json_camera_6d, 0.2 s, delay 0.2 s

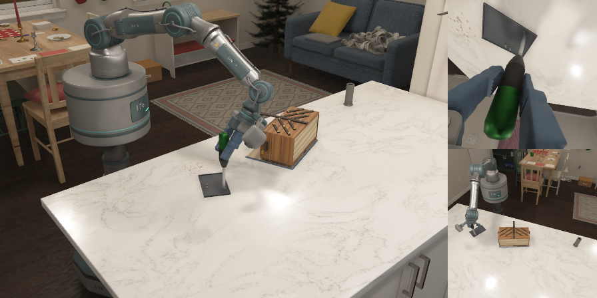R 3 22 1577, -49 84 22, 39 43 -81, 36. Base. Camera 1674, -1 -88 -47
{"arm": {"position": [0.003, 0.022, 1.577], "rotation": [0.779, 0.314, 0.543, 0.390, 0.435, -0.812], "gripper": 0.036}, "base": [0.000, 0.000, 0.000]}

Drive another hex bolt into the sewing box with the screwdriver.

{"arm": {"position": [-0.006, 0.022, 1.577], "rotation": [0.844, 0.472, 0.255, 0.001, 0.474, -0.881], "gripper": 0.000}, "base": [0.000, 0.000, 0.000]}
